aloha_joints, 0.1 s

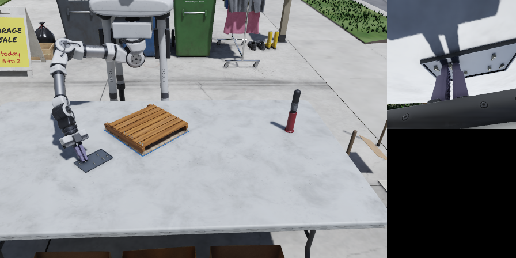R joints 72 106 -120 94 -42 32 127, 789 -196 780, 42 39 -82, -69 73 -1, 6. Torso joints 573. Base. Camera 2018 202 1727, -84 6 -54, 6 100 2
[1.249, 1.852, -2.101, 1.639, -0.739, 0.561, 2.223, 0.05, 0.573, 0.000, 0.000, 0.000]

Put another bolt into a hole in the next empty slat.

[1.258, 1.863, -2.064, 1.649, -0.766, 0.623, 2.121, 0.00, 0.573, 0.000, 0.000, 0.000]
